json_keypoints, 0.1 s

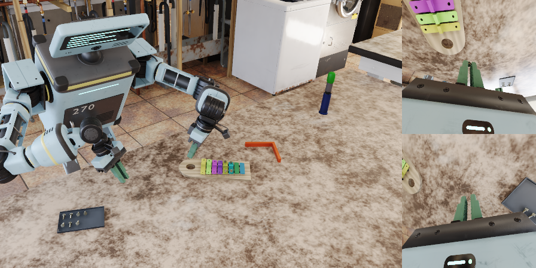R 526 -96 99, 27 32 -91, 38 -90 -21, 10. L 578 161 124, -22 -26 -94, 52 -84 11, 7. Base. Camera 1482 -535 915, -66 54 -53, 62 78 3
{"right": {"points": [493.5, -135.0, 208.1, 520.6, -82.7, 102.5, 531.8, -109.4, 96.3]}, "left": {"points": [604.0, 191.6, 236.6, 584.6, 149.3, 125.2, 570.4, 172.2, 122.3]}, "base": [0.0, 0.0, 0.000]}

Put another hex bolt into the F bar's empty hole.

{"right": {"points": [495.5, -153.0, 204.3, 518.8, -106.9, 94.9, 526.2, -135.1, 88.7]}, "left": {"points": [597.6, 214.4, 230.2, 581.6, 181.1, 115.6, 570.2, 197.6, 114.1]}, "base": [0.0, 0.1, 0.000]}
